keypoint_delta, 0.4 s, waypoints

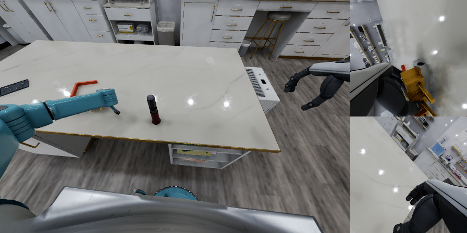R 374 259 252, 0 100 -1, -8 1 100, 59, tips 15 10 124, 21 84 125, 4 84 125. L -455 487 441, -85 51 -9, 7 -6 -100, 34, tips 18 -22 124, 21 -70 125, 4 -72 125. Base. Camera 533, 0 82 57, 100 0 0

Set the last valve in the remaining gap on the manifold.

R500500500500501496500501505t500500500i500500500m500500500 L501500499499500514502498485t499479495i499510498m501510497 B500500500
